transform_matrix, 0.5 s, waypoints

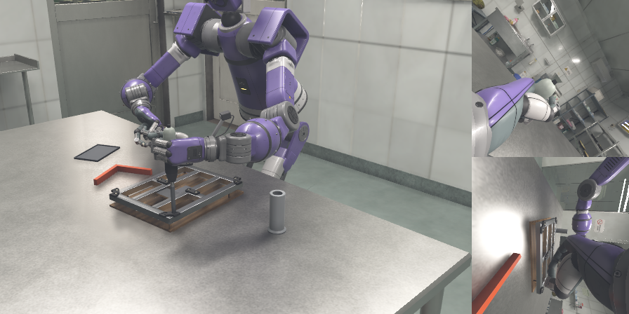R 526 24 98, 76 31 -57, -37 93 1, 0, tips 17 40 106, 19 53 108, 6 43 70, -10 41 63. L 700 300 226, 34 -94 4, -94 -34 -4, 0, tips 35 -65 102, 20 -39 66, 5 -38 66, -10 -35 60. Base. Camera 1412 1287 636, -67 -65 -35, -69 72 -1
right matrix: -0.531 -0.375 0.760 0.526 -0.209 0.927 0.311 0.024 -0.821 0.006 -0.571 0.098; gripper: 0.000; thumb: 0.017 0.040 0.106; index: 0.019 0.053 0.108; middle: 0.006 0.043 0.070; ring: -0.010 0.041 0.063
left matrix: -0.047 -0.940 0.339 0.700 0.021 -0.340 -0.940 0.300 0.999 -0.037 0.036 0.226; gripper: 0.000; thumb: 0.035 -0.065 0.102; index: 0.020 -0.039 0.066; middle: 0.005 -0.038 0.066; ring: -0.010 -0.035 0.060
base: 0.000 0.000 0.000

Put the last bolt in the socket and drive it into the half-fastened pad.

right matrix: -0.531 -0.375 0.760 0.526 -0.209 0.927 0.311 0.024 -0.821 0.006 -0.570 0.099; index: 0.019 0.052 0.107
left matrix: -0.062 -0.953 0.295 0.686 0.044 -0.298 -0.953 0.272 0.997 -0.046 0.061 0.297; thumb: 0.035 -0.066 0.102; index: 0.020 -0.047 0.057; middle: 0.006 -0.047 0.058; ring: -0.011 -0.044 0.054
